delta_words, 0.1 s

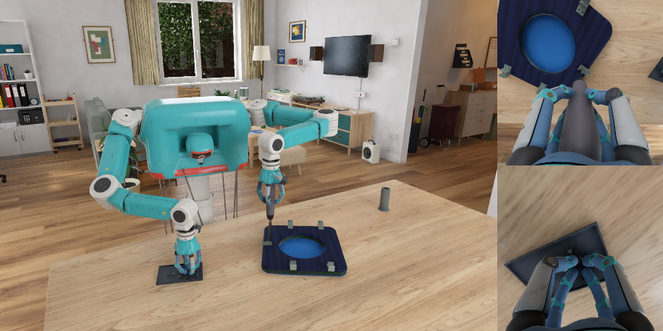R -211 688 968, 0 100 0, 48 0 -88, 14, tips 0 -14 123, 13 0 123, 0 13 123, -13 0 123. L 68 505 1108, -1 100 1, -30 1 -95, 22, tips 0 17 122, 18 0 122, 0 -18 122, -17 0 122. Base. Camera 703, -1 32 95, 100 2 0

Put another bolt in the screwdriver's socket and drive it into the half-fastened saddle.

R down 1 open 1t500500500i499500500m500500500r500500500 L up 1 tipaway 0 close 15t499470478i459497462m498543457r543497458 B500500500
